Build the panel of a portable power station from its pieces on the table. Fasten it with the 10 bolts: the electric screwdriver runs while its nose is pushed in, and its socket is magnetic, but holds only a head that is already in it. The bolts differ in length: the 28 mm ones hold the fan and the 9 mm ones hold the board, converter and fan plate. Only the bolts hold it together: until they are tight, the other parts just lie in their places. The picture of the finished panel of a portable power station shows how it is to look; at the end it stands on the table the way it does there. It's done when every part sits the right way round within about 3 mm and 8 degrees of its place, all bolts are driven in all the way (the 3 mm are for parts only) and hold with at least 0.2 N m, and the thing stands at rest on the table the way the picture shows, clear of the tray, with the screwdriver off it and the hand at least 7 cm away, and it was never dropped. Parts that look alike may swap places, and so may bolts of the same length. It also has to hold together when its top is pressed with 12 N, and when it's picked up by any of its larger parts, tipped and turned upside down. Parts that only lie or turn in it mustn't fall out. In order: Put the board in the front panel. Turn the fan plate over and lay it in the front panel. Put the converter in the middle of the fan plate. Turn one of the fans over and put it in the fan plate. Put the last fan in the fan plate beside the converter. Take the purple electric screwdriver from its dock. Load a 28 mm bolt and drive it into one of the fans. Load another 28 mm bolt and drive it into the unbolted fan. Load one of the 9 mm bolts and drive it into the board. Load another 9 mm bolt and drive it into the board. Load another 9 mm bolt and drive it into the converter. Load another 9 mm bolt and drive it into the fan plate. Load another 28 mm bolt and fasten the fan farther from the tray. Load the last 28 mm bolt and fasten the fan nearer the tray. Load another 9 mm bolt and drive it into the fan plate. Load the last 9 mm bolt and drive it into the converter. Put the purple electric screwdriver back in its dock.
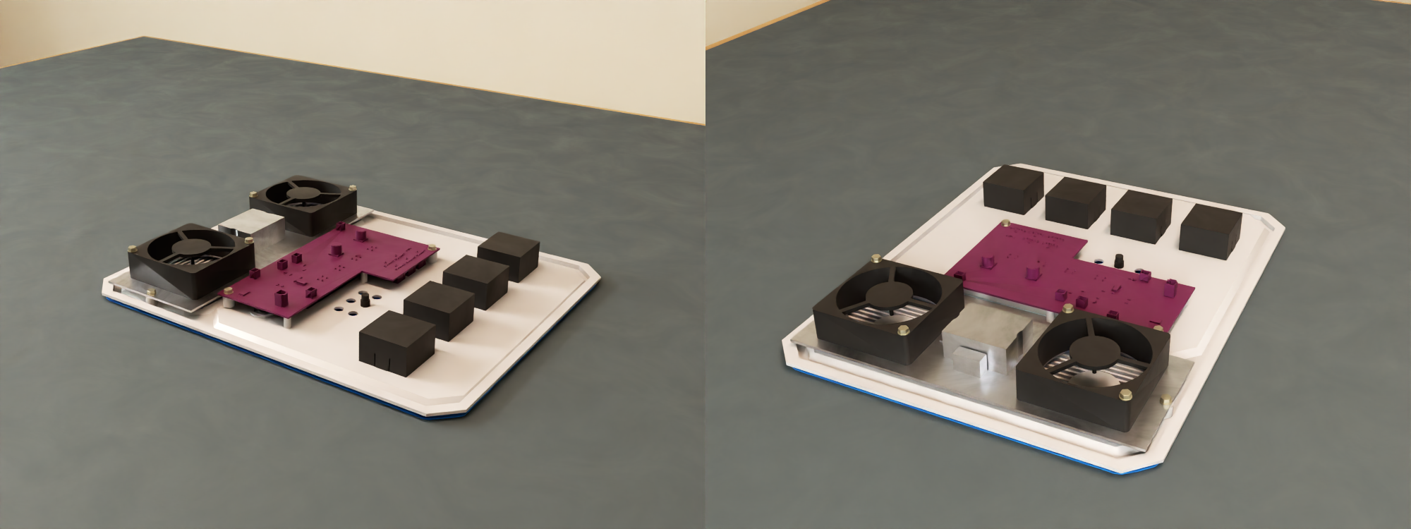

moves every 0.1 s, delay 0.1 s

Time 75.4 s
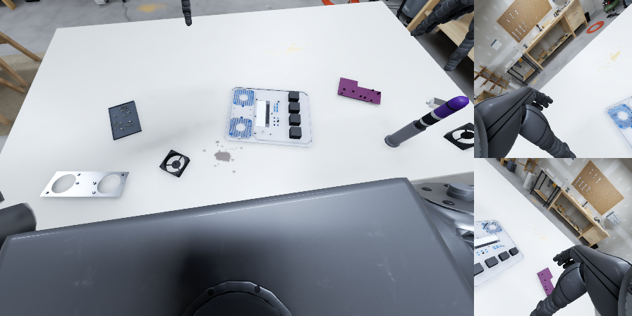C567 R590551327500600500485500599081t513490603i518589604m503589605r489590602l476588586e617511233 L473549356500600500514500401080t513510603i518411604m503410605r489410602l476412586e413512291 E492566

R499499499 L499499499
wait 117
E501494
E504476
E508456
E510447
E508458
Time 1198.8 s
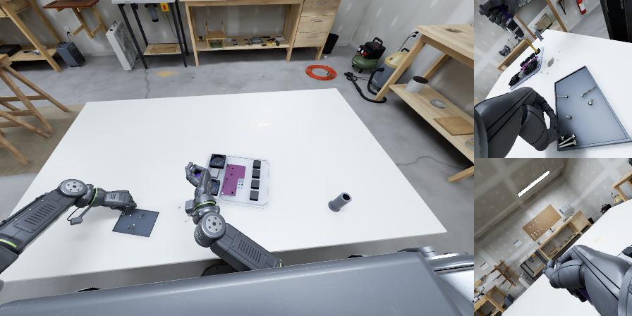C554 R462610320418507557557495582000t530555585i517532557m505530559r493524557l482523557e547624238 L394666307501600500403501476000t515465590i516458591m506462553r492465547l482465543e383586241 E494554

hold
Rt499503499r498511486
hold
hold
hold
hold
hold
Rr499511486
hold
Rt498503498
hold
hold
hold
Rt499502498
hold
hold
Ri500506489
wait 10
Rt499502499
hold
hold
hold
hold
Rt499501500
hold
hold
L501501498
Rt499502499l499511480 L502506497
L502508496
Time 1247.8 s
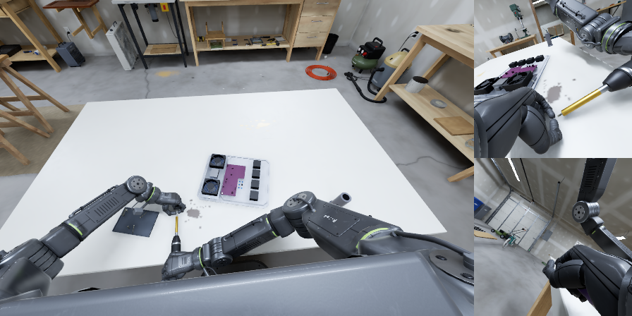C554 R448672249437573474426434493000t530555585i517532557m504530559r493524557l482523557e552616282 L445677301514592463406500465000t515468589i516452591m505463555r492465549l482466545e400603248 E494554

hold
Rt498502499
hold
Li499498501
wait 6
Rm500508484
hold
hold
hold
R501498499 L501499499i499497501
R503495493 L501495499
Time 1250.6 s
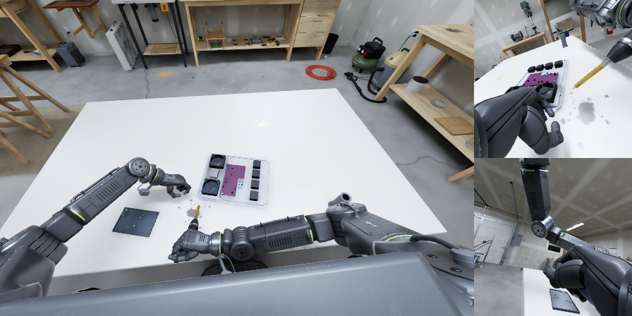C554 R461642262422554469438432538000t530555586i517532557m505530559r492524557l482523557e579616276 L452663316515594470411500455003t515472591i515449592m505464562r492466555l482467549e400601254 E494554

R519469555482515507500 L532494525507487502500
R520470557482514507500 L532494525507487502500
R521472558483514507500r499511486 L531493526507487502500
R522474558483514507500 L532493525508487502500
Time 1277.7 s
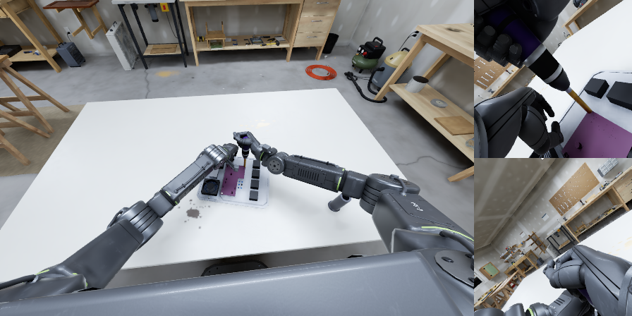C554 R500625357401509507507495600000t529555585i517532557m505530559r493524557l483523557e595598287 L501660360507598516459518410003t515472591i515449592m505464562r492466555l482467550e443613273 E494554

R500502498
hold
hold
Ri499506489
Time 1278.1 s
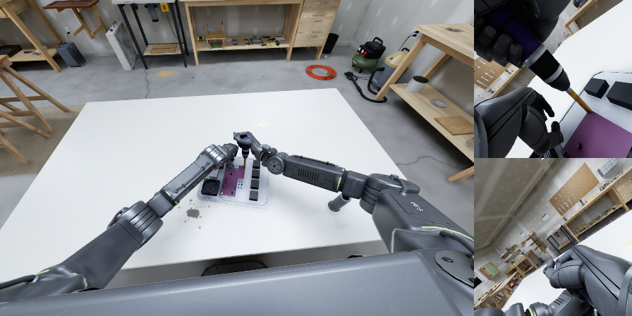C554 R500625357401509507507495600000t529555585i517532557m505530559r493524557l483523557e595598287 L501660360507598516459518410003t515472591i515449592m505464562r492466555l482467550e443613273 E494554

R500502498
hold
hold
hold
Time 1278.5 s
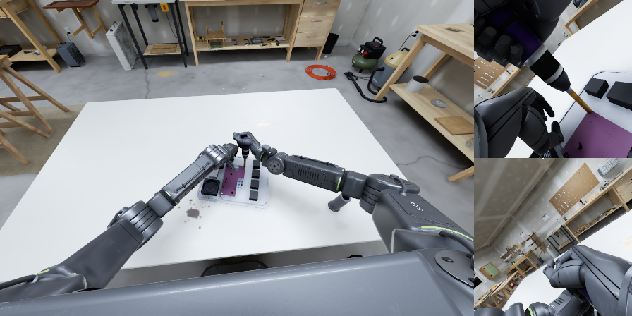C554 R500625357401509507507495600000t529555585i517532557m505530559r493524557l483523557e595598287 L501660360507598516459518410003t515472591i515449592m505464562r492466555l482467550e443613273 E494554

R500502499
hold
Rr498511485
R500502498t500502499
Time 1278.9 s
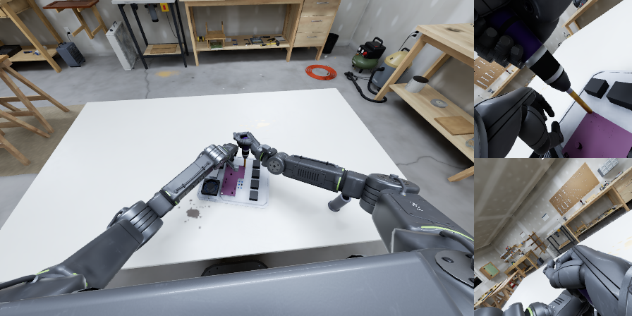C554 R500625357401509507507495600000t529555585i517532557m505530559r493524557l483523557e595598287 L501660360507598516459518410003t515472591i515449592m505464562r492466555l482467550e443613273 E494554

hold
R500503498
Rt499502499
R500502498
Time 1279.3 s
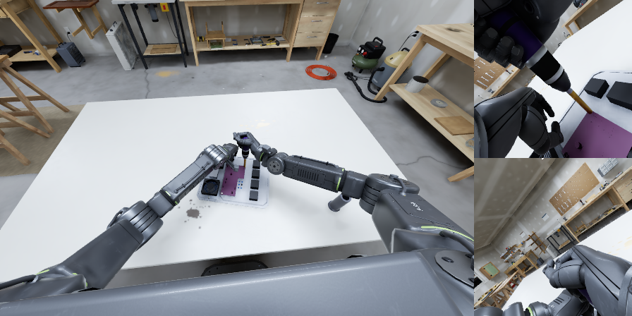C554 R500626357401509507507495600000t530555585i517532557m505530559r493524557l483523557e595598287 L501660360507598516459518410003t515472591i515449592m505464562r492466555l482467550e443613273 E494554

hold
hold
hold
R500502499
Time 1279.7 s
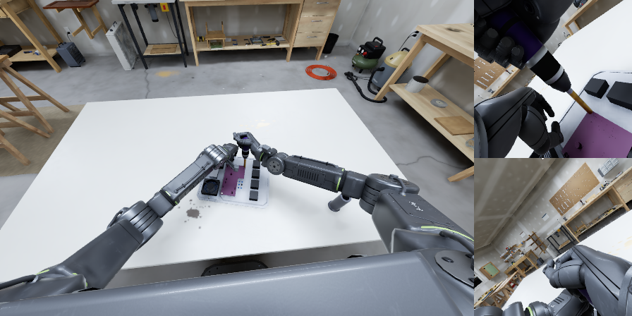C554 R500626357401509507506495600000t530555585i517532557m505530559r493524557l483523557e595598287 L501660360507598516459518410003t515472591i515449592m505464562r492466555l482467550e443613273 E494554

hold
hold
R500502498
Rr499511486
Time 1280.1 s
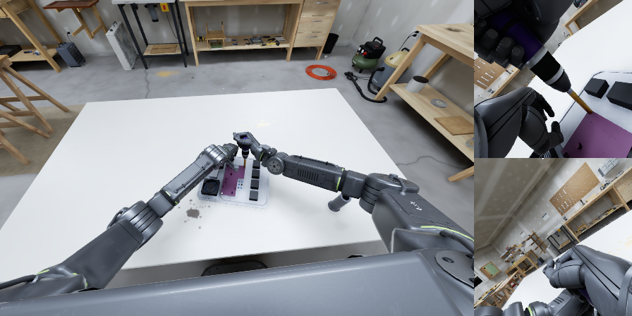C554 R499626357401509507506495600000t530555585i517532557m505530559r493524557l483523556e595598288 L501660360507598516459518410003t515472591i515449592m505464562r492466555l482467550e443613273 E494554

R500503498
hold
Rt498502499
hold
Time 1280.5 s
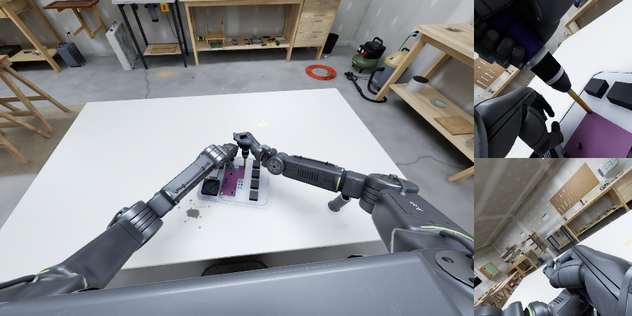C554 R499626357401510507506495600000t530555585i517532557m505530559r493524557l483523556e595598287 L501660360507598516459518410003t515472591i515449592m505464562r492466555l482467550e443613273 E494554

hold
Ri500506489
Rl499512482
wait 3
Rr498511486
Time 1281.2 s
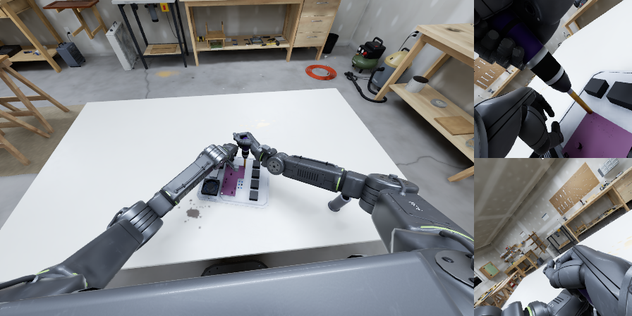C554 R499626357401510507506495600000t530555586i517532557m505530559r493524557l483523557e595598287 L501660360507598516459518410003t515472591i515449592m505464562r492466555l482467550e443613273 E494554

hold
R500503498l498511482
hold
hold
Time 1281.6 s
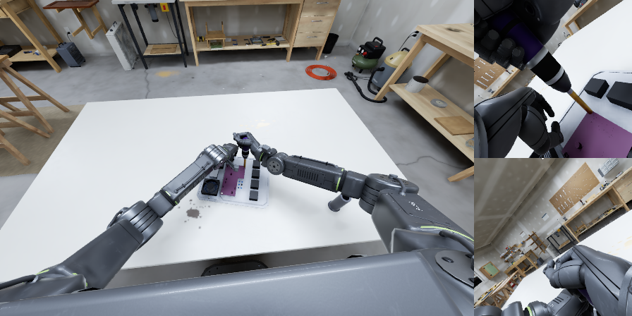C554 R499626357401510507506495600000t530555586i517532557m505530559r493524557l483523557e595598287 L501660360507598516459518410003t515472591i515449592m505464562r492466555l482467550e443613273 E494554

R500502498
hold
hold
Rm499508483
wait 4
Re489532474
hold
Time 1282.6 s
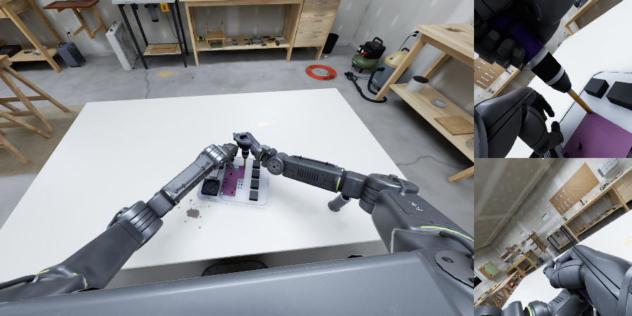C554 R499626357401510507506495600000t530555586i517532557m504530559r492524557l483523557e595598287 L501660360507598516459518410003t515472591i515449592m505464562r492466555l482467550e443613273 E494554

Rr499511486
hold
hold
Rl499511482
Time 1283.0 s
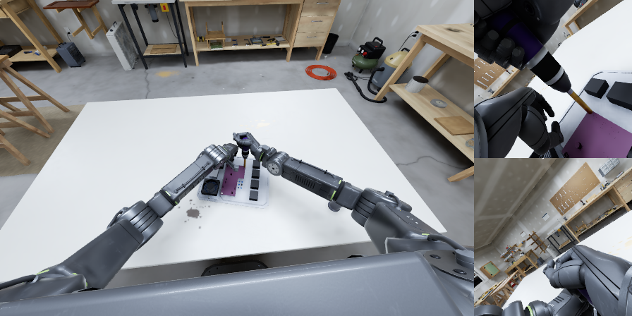C554 R499626357401510507506495600000t530555586i517532557m504530559r493524557l482523557e593606281 L501660360507598516459518410003t515472591i515449592m505464562r492466555l482467550e443613273 E494554

Rt499502498
hold
hold
hold
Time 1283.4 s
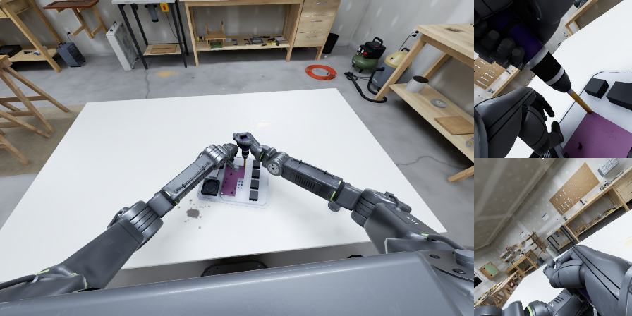C554 R499626357401510507506495600000t530555585i517532557m504530559r493524557l483523557e593607281 L501660360507598516459518410003t515472591i515449592m505464562r492466555l482467550e443613273 E494554

Rm500508484
Rt499502500
hold
hold
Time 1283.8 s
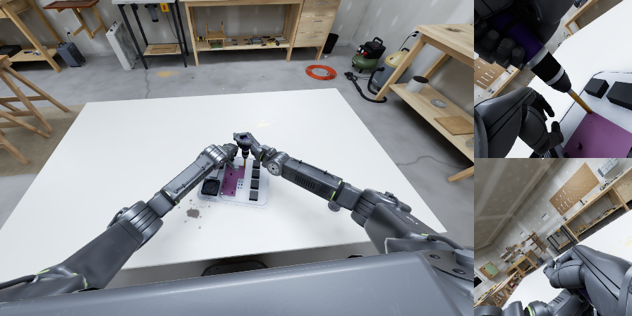C554 R499626357401510507506495600000t530555585i517532557m505530559r493524557l483523557e593607281 L501660360507598516459518410003t515472591i515449592m505464562r492466555l482467550e443613273 E494554

hold
hold
hold
hold
Rt499502498
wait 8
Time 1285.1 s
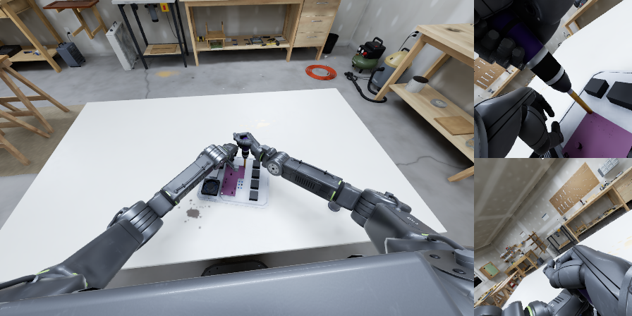C554 R499626357401510507506495600000t530555585i517532557m505530559r493524557l483523557e593607280 L501660360507598516459518410003t515472591i515449592m505464562r492466555l482467550e443613273 E494554

hold
hold
hold
Rt499502500
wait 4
Rt499502498
hold
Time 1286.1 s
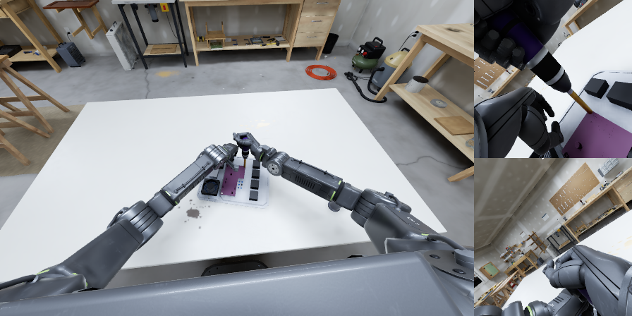C554 R499626357401510507506495600000t530555586i517532557m505530559r493524557l483523557e593607280 L501660360507598516459518410003t515472591i515449592m505464562r492466555l482467550e443613273 E494554

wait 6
Rr498511486
hold
Rl498511481
hold
hold
hold
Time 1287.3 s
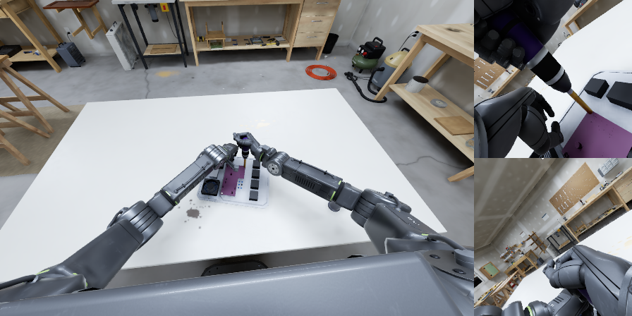C554 R499626357401510507506495600000t530555585i517532557m505530559r492524557l482523557e593607280 L501660360507598516459518410003t515472591i515449592m505464562r492466555l482467550e443613273 E494554

hold
hold
hold
Rt498502499
hold
hold
Rl499511481
hold
Rt499502499r499511486
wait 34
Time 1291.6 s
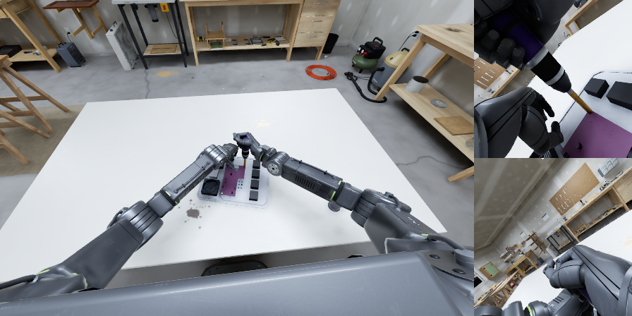C554 R499626357401510507506495600000t530555585i517532557m505530559r493524557l483523557e593607280 L501660360507598516459518410003t515472591i515449592m505464562r492466555l482467550e443613273 E494554

hold
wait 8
Rt500502499
hold
hold
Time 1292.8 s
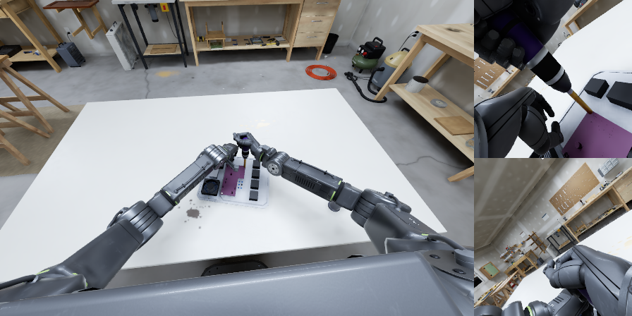C554 R499626357401510507506495600000t530555585i517532557m505530559r493524557l483523557e593607280 L501660360507598516459518410003t515472591i515449592m505464562r492466555l482467550e443613273 E494554

Rt499502499
hold
hold
hold
Ri499506489
hold
Rr498511486
hold
Rt498502499
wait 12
Rr499511486
hold
hold
hold
hold
hold
hold
Ri500505489
hold
hold
hold
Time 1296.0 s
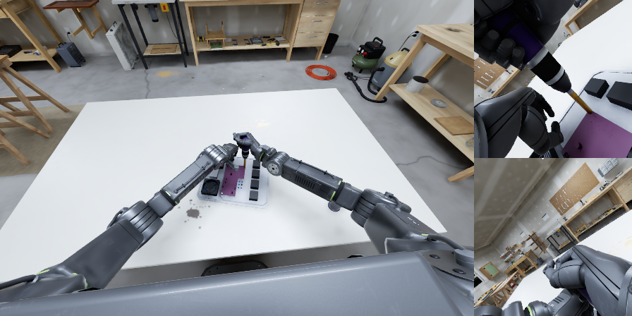C554 R499626357401510507507495600000t530555586i517532557m505530559r493524557l483523557e593607280 L501660360507598516459518410003t515472591i515449592m505464562r492466555l482467550e443613273 E494554

hold
hold
hold
hold
hold
hold
hold
Rm499508483
Rt499503498
hold
hold
hold
hold
hold
Rt499502499
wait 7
Rm500508484
Re498503499
Re496507495
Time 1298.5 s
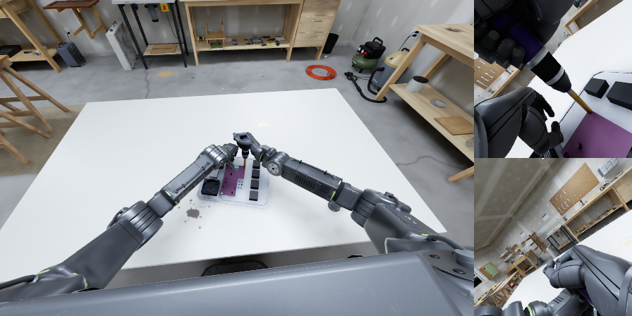C554 R499626357401510507507495600000t530555585i517532557m504530559r493524557l483523557e593607280 L501660360507598516459518410003t515472591i515449592m505464562r492466555l482467550e443613273 E494554

Re494510492
Re493511491
Re493510492
Re493509492
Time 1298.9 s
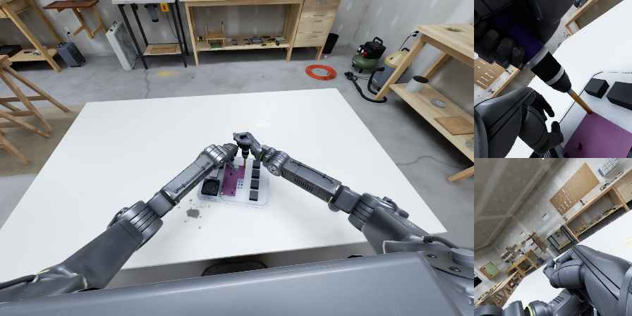C554 R499626357401510507506494600000t530555585i517532557m505530559r493524557l483523557e592609278 L501660360507598516459518410003t515472591i515449592m505464562r492466555l482467550e443613273 E494554

Re493509493
hold
Re492509493
R501500499 L498497498t500496500i501504500
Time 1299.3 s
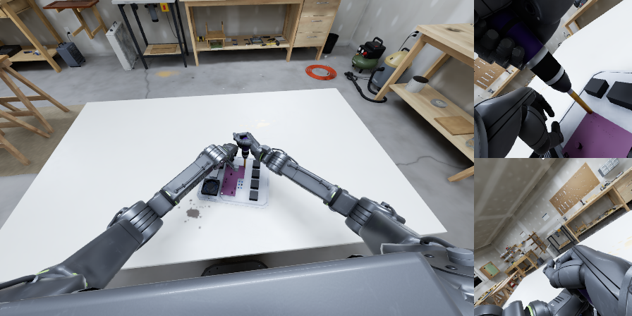C554 R499626357401510507506494600000t530555585i517532557m505530559r493524557l483523557e590611276 L501660360507598516459518410003t515472591i515449592m505464562r492466555l482467550e443613273 E494554

R501494499 L492491494500499500500t500495500i501505500
R501484498 L483487487499497500500i501505500
R501472494500503501500 L469490478498495500500t500496500i500505500
R500464487500507501500 L458495469498493500500t500497500i500505499
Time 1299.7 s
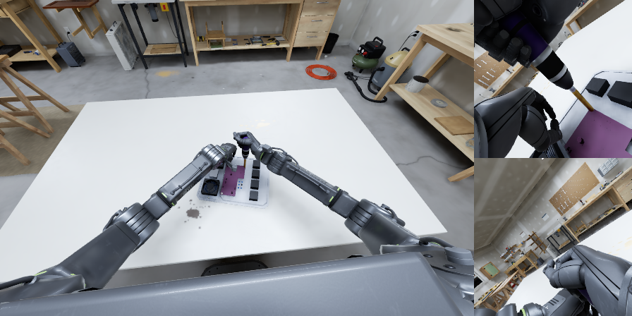C554 R500624356401509507507495600000t530555585i517532557m505530559r493524557l483523557e590612275 L498658358507599516461517410000t515467591i516454592m505463562r492466555l482467550e441613272 E494554

R500471474500513500500e503514471 L449500462498492500500t500497500
R501482464500519500500e490529451 L445502459498491501500t500500499i500502499
R503492458501523500500 L443504458497491501500t501493495i502508495m500500499r500500499l500500499
R506496456501526501500e466540424 L443504459497491501500t502486491i503514490m500500497r500500497l500500498
